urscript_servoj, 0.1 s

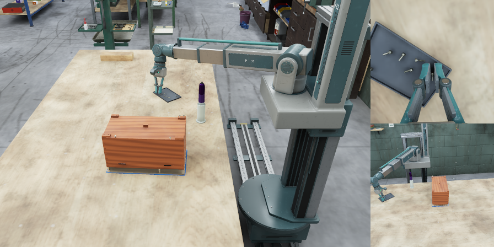R joints 32 82 133 133 15 -87 74, 677 -319 20, 8 25 -97, 95 -30 0, 6. Torso joints 605. Base. Camera 527 1374 899, 0 -84 -55, -100 0 0
servoj([0.5523, 1.4383, 0.133, 0.133, 0.2551, -1.5198, 1.3001])
rq_move(238)
set_torso([0.605])
set_base([0.000, 0.000, 0.0000])

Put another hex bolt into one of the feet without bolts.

servoj([0.5499, 1.4497, 0.131, 0.131, 0.2546, -1.5319, 1.2968])
rq_move(241)
